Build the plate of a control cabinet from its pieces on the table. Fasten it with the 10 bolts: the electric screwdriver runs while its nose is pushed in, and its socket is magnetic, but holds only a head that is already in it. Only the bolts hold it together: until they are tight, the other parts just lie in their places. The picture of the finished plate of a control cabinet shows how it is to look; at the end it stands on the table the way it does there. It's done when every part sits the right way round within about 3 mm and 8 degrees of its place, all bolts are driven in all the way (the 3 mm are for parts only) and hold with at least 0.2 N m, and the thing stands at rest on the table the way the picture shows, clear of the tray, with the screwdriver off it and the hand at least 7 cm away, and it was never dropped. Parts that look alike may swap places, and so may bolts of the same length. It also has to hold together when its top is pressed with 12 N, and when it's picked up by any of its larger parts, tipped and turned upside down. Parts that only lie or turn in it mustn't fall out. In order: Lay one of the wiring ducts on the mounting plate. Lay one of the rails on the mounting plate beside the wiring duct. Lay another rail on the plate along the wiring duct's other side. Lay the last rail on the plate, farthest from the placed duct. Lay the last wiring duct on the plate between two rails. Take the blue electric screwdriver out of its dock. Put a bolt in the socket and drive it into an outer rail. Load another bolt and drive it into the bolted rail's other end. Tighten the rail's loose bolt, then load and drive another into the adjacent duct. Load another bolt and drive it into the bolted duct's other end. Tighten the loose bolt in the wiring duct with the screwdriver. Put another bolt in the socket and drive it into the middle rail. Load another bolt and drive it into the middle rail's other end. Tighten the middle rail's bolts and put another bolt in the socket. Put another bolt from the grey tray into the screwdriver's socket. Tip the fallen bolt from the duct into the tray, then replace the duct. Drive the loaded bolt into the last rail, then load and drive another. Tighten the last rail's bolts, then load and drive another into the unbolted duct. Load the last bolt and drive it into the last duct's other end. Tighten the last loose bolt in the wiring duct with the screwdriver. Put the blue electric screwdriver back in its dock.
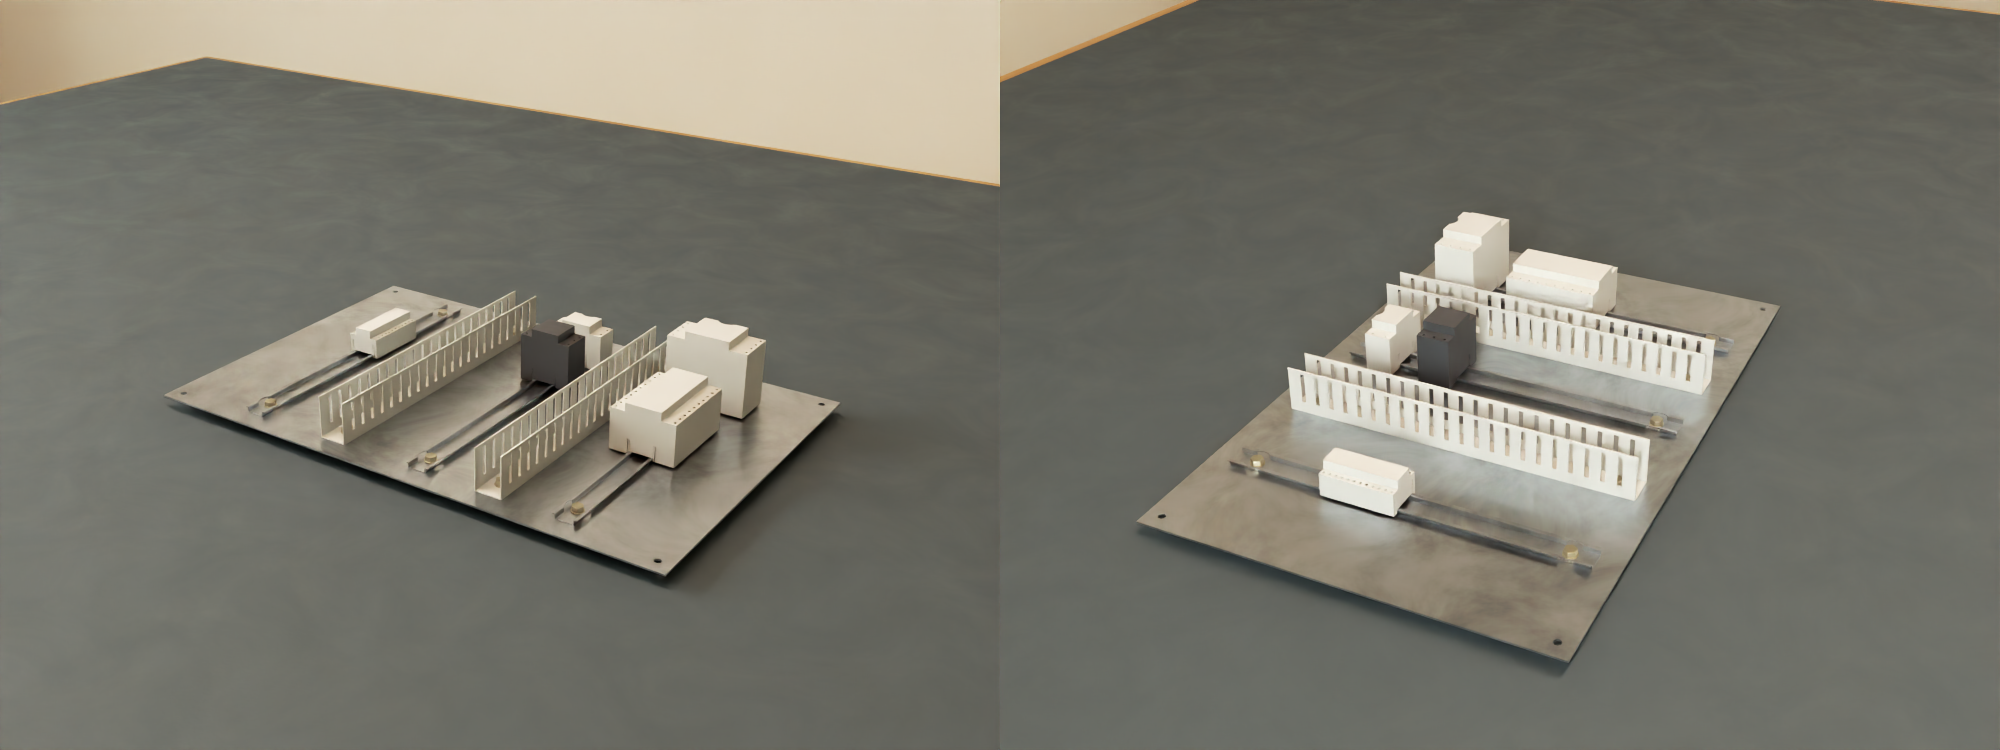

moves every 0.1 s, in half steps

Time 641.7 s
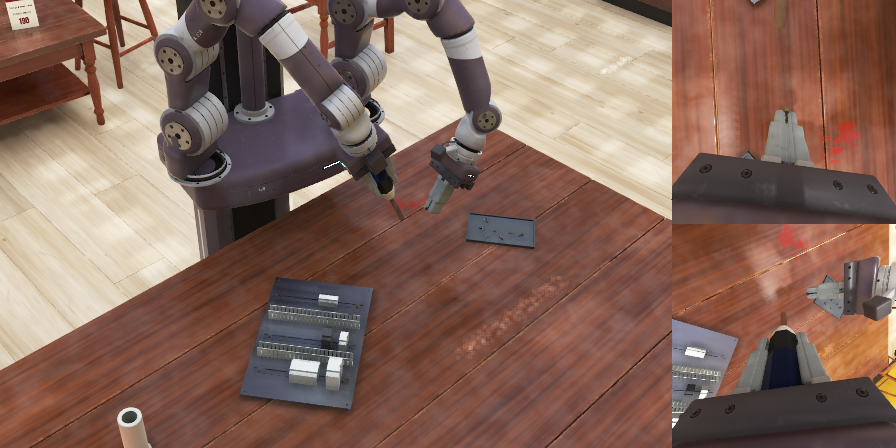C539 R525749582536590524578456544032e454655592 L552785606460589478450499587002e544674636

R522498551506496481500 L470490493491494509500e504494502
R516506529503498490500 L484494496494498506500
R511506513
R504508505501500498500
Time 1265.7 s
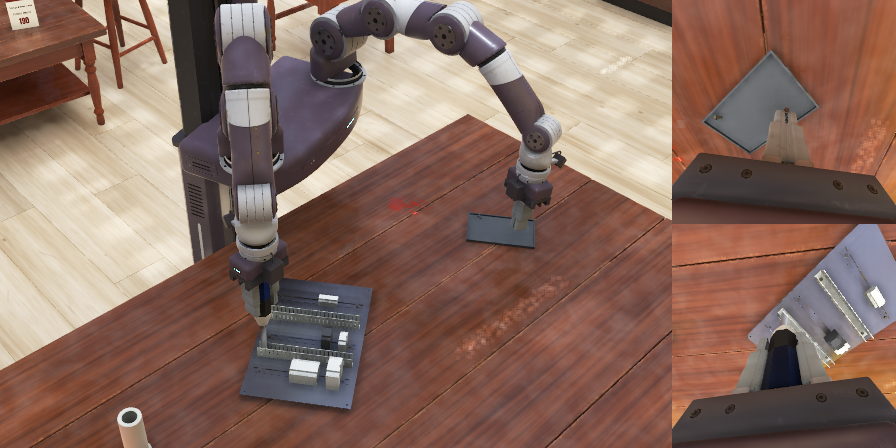C539 R469771520500600500567500574032e463659564 L600796607493600496547499412002e561697643

R498506504
hold
hold
R500502504
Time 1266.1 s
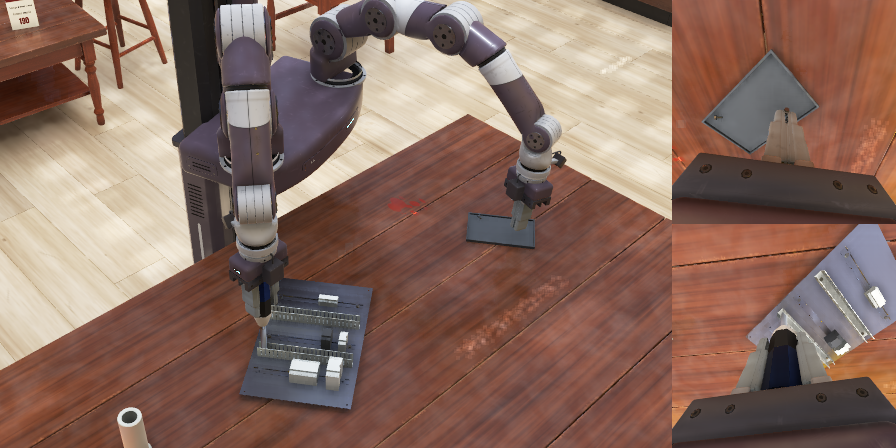C539 R469771520500600500567500574032e463660564 L600796607493600496547499412002e561697643

hold
hold
R498504504
hold
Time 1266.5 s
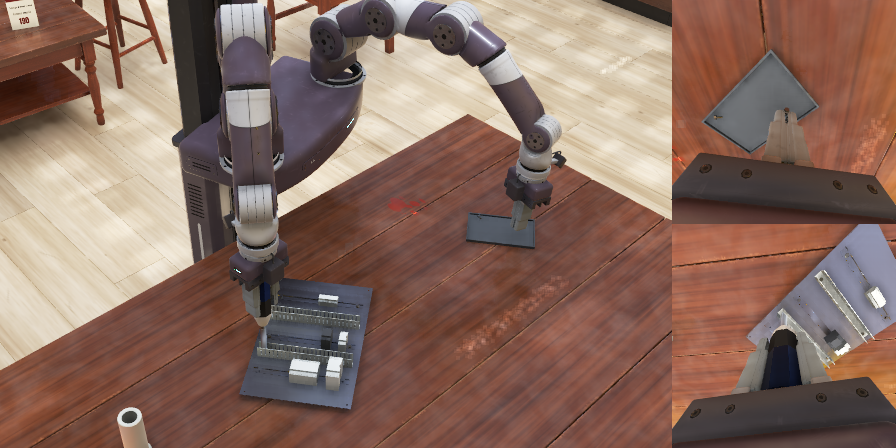C539 R469771520500600499567501574032e464660564 L600796607493600496547499412002e561697643

hold
R500504504
hold
hold
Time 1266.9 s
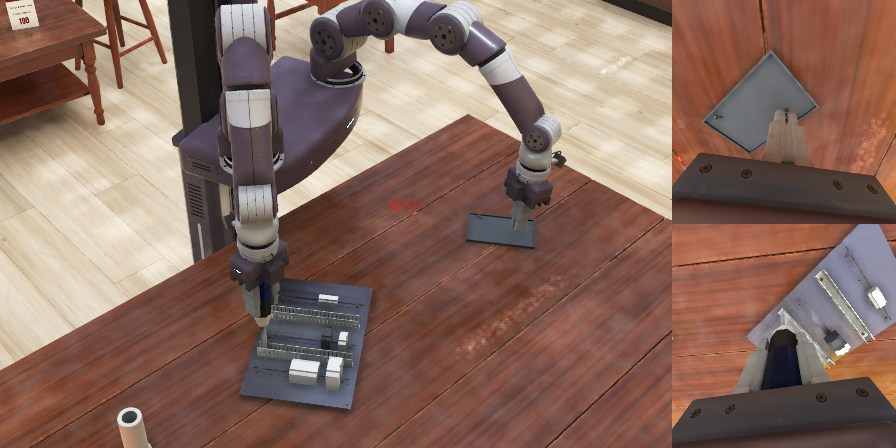C539 R469772520500600499567501574033e464660564 L600796607493600496547499412002e561697643

R498504504
hold
hold
hold
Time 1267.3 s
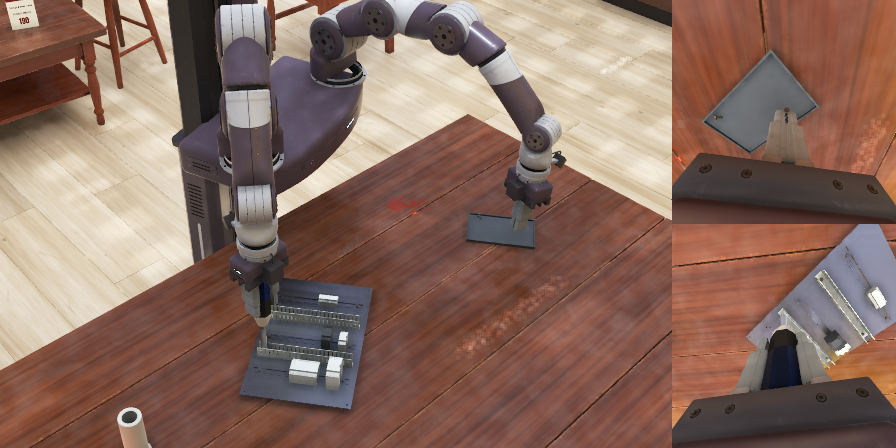C539 R469772520500600499567501574033e464660564 L600796607493600496547499412002e561697643

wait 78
L499498502500498500500
R498500504 L496496503499492502500
R498496504 L493496501500484504500
R498492504 L487496499499476506500
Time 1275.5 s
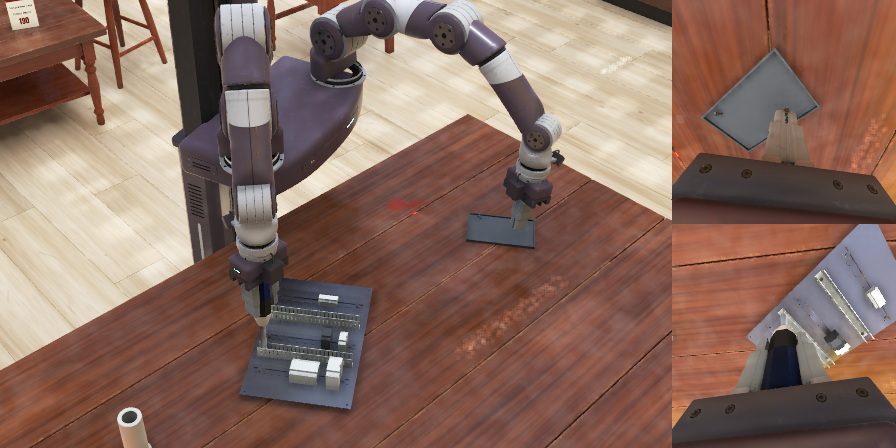C539 R469771520500600499567500574033e463659564 L600796607492600495552500415002e561696643

R498486504 L482494499501468507500
R498476504 L481492501500464509500
R500468504 L480494503500464509500
R501466503 L480494503500462509500
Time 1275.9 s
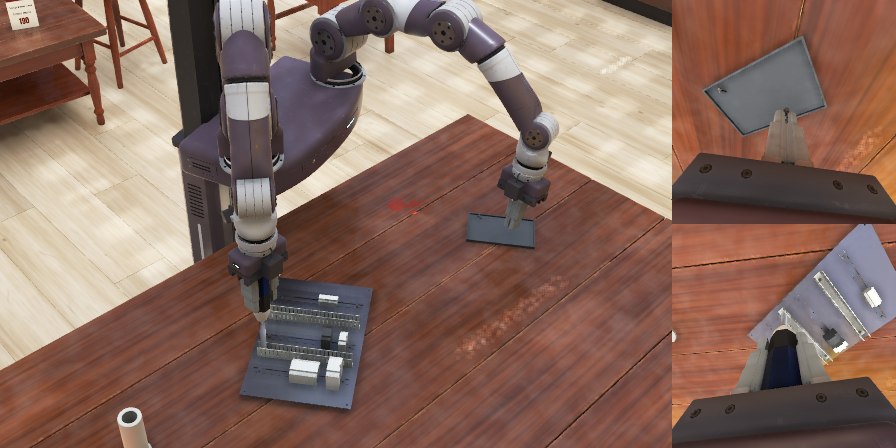C539 R468768521500600500567500574033e463658566 L596795606488599492572503430002e560694644

R504466502 L480494503501462510500
R504466502 L481494501500462512500
R505468507501500498500 L481492501501462510500
R508470511 L481492501503464511500
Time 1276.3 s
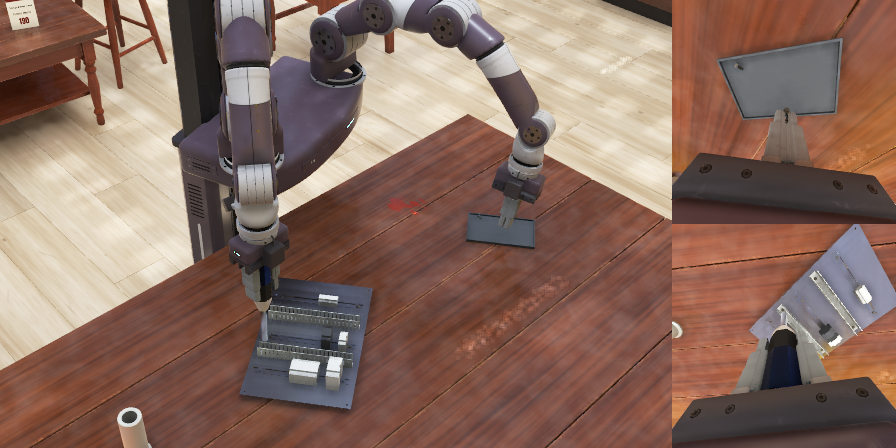C539 R469761521500600500567500574033e463655570 L592794606484598489588510453002e560692644

R512474516500500496500 L481492501503464511500
R518478521503500495500 L483494502503462511500
R525482525503500495500 L483494502503462511500
R533484527504500493500 L481494501503464511500
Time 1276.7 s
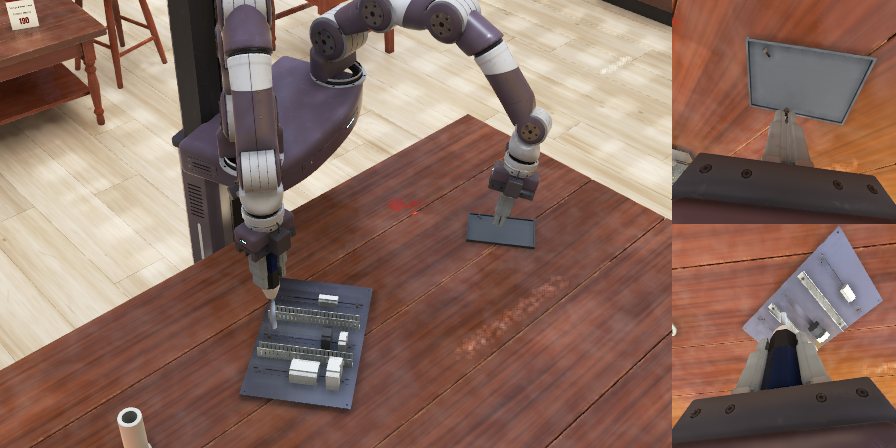C539 R473757525503600501567497574033e464653575 L588793606479597487596518479002e559691645

R536486531505500491500 L481494501503464511500
R536488534505500491500 L481494501503464511500
R538490535505500491500 L484492500503464511500
R539490537505500491500 L483494502505464512500
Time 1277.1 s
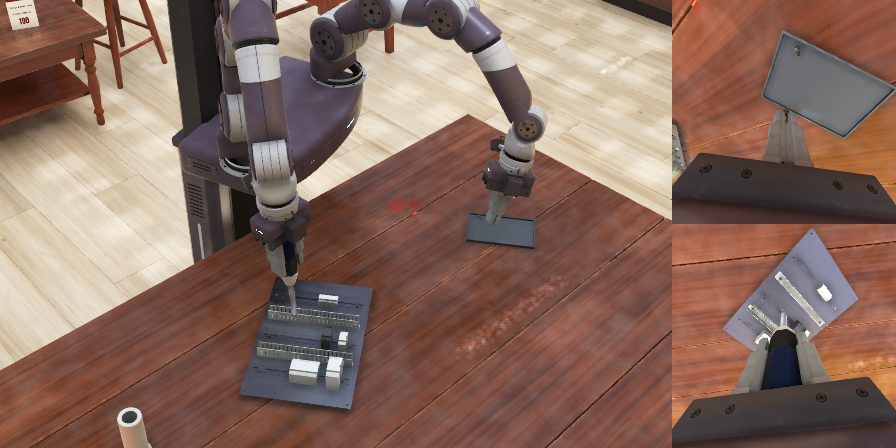C539 R481755531509600504567491574033e465651578 L585792606476596483597525506002e559689646

R539490537505500491500 L483494502505464512500
R540490540506500489500 L481494501505464512500
R539490537508500490500 L482494499505464512500
R537490536507498492500 L482494499507464513500
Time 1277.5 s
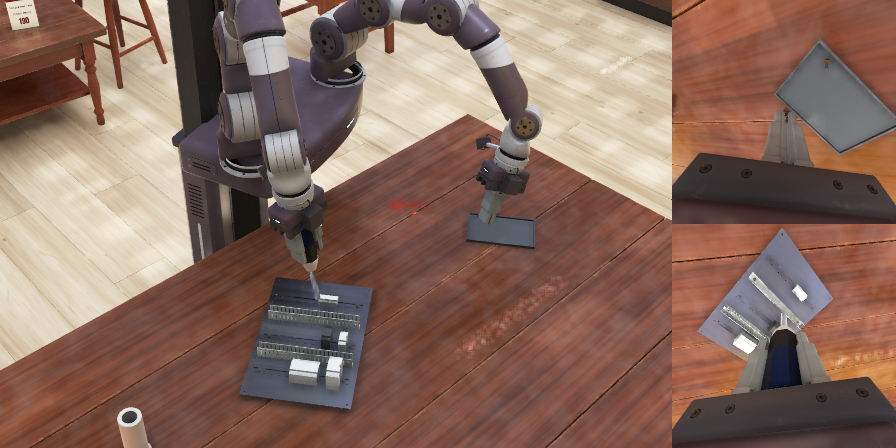C539 R489754538514599508566485573032e466650582 L582791606473594480590532529002e558688646

R537490536507498492500e508490507 L482494499506464515500
R537490536507500492500 L482492499506464515500
R537492536507500492500 L481492501507464513500
R536492538508500490500 L481494501507464513500
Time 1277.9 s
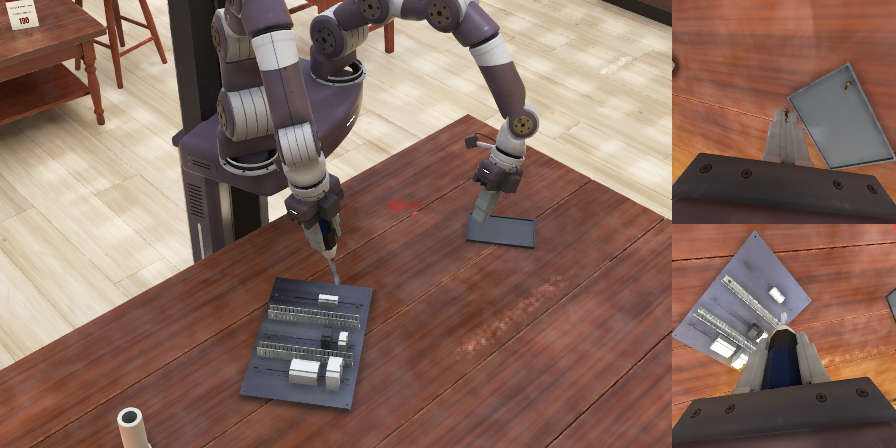C539 R497753545519597512565478573032e467649584 L578790605469592477575538554002e558686647

R536490538508500490500 L481492501507464513500
R537490536507500492500 L484492500507464513500
R537492536507500492500 L482492499507466513500
R537492536508500493500 L481492501508466514500
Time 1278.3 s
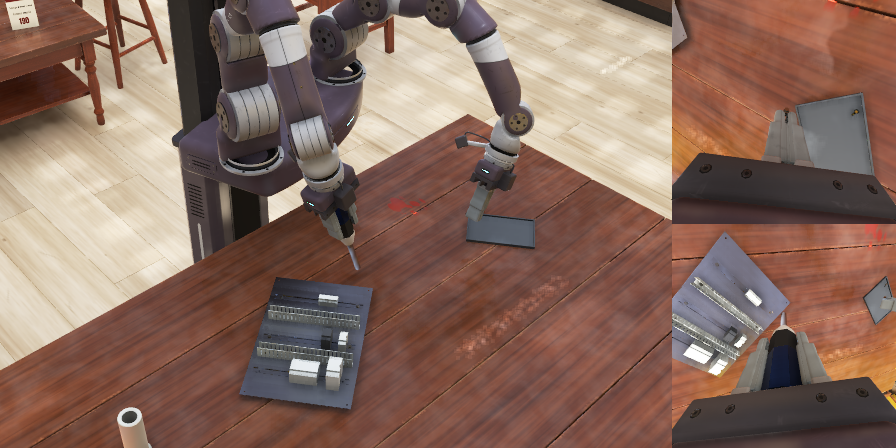C539 R505752552524596517564471572032e468648586 L574789605468591473555541573002e557684647

R537492536508500493500 L481492501508464514500
R537492536508500493500 L481494501507464516500
R534492537508500493500e513496498 L481496501507466516500
R537490536508500493500 L483494502508466514500
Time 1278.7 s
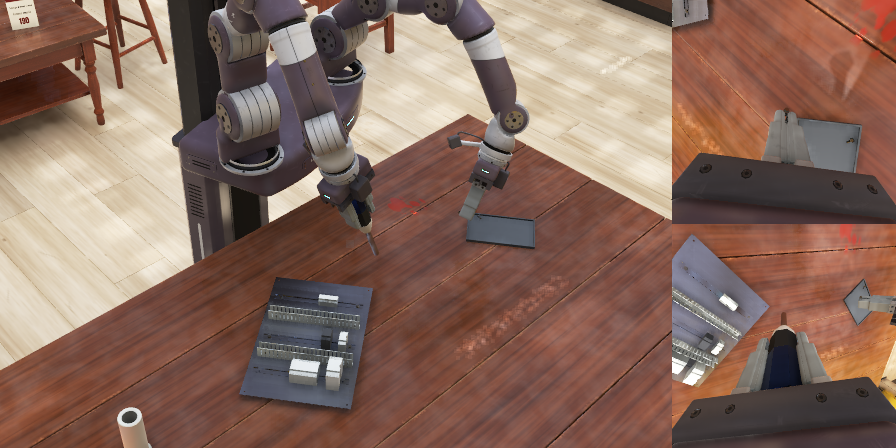C539 R513751559528593522562465570032e470648587 L571788605466589470529540587002e556682648

R537490536508498493500 L483494502510466515500
R536492538508498493500 L483494502509466516500
R536490538509500491500 L482492499507466516500
R536488538510500494500 L482492499508466514500
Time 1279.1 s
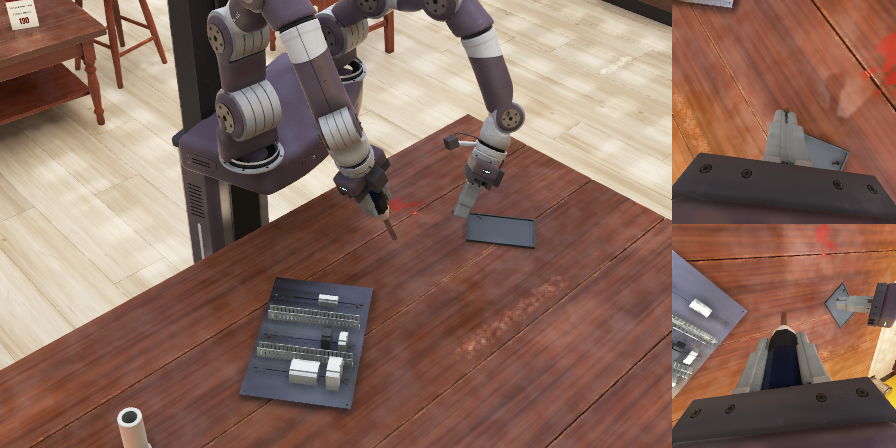C539 R522750568533590528560457568032e472648588 L567787605464587467498535594002e555680648

R535490535510500494500 L482492499510466515500
R536492534510500494500 L482494499509466516500
R536492534510500494500 L482492499509466516500
R535492535509500496500 L482492499510466515500
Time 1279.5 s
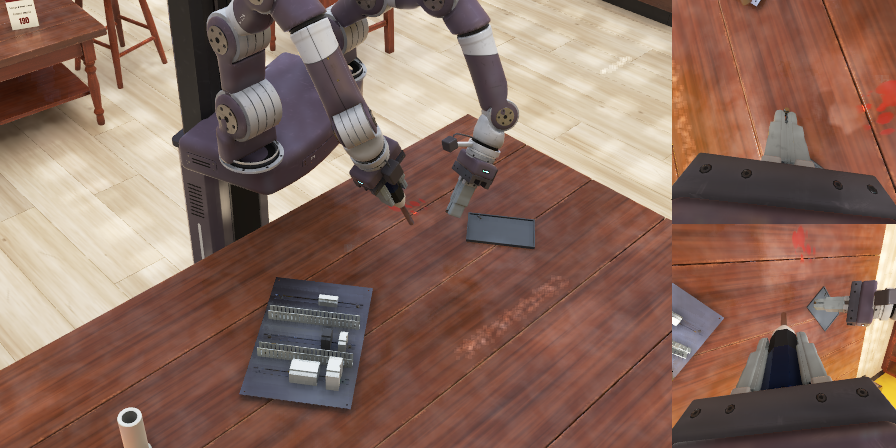C539 R530748575535587535558451565032e475648588 L563785604463585464471526592002e554679648

R532494533507500495500 L484492500510466515500
R529496530507500495500 L484494500509468516500
R527500526506500497500 L483492502509468516500
R526502523506500497500 L483492502511466517500
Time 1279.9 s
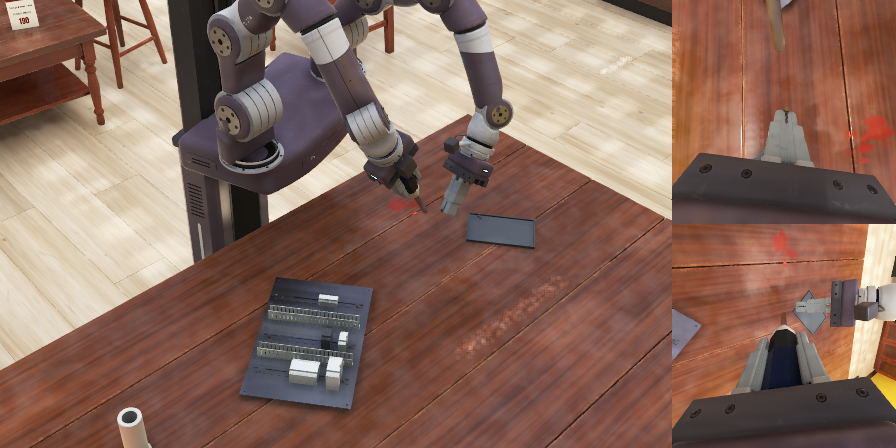C539 R537748581537584539557446562032e478649588 L560784604462584461447515583002e553677649

R521504520 L484492500509468516500
R514506517504500497500 L484494500510472515500
R508506514 L486494501508478511500
R506506510 L491496500505484507500
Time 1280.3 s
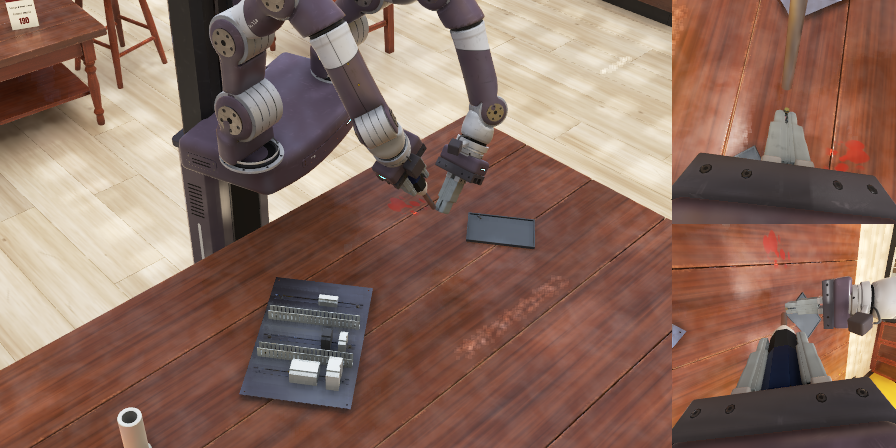C539 R541750585538583541556444561032e481651588 L557783604462583459429503571002e552675649

R503506506 L496496500502490505500
R503502504 L497498501501496503500
hold
R499498502
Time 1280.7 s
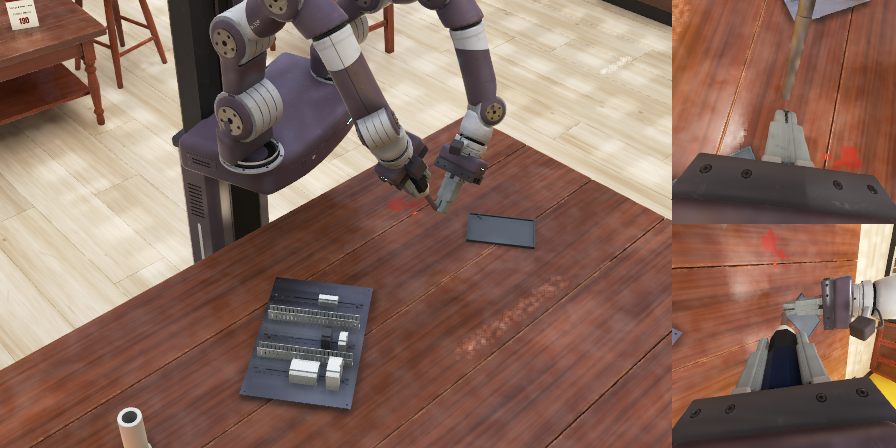C539 R542751586538582541556443561032e482651587 L556783604462582458426500567002e552675649

hold
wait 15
R499498506
R499500511
R499502513
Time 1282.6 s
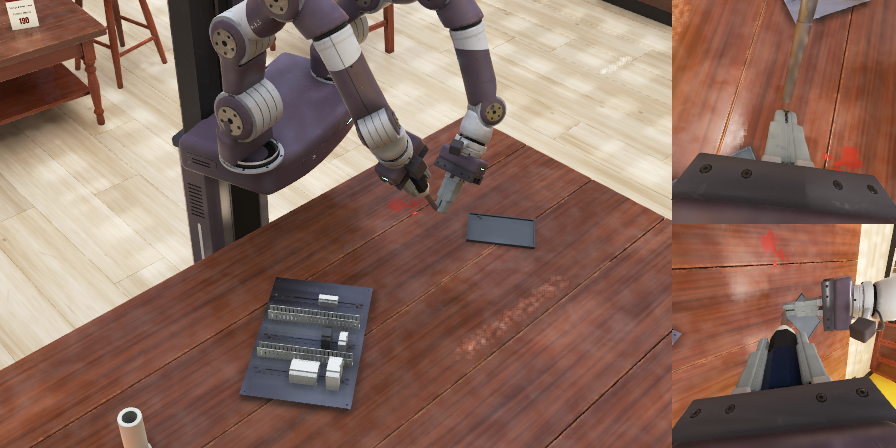C539 R542752586538583541556444561032e482651588 L556783604462582458426500568002e552675649

R500504512
R500504509 L499496502
R499502506
hold
